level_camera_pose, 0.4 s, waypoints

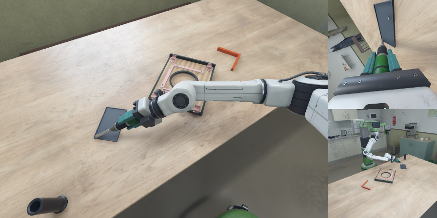R -133 466 222, -84 53 -12, 54 83 -11, 31. Base. Head -31 59. Camera 560, 0 86 51, 100 0 0
R467617305416553488554583489031 B500500500 E500500

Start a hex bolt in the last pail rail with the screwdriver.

R466613305420558488560579484000
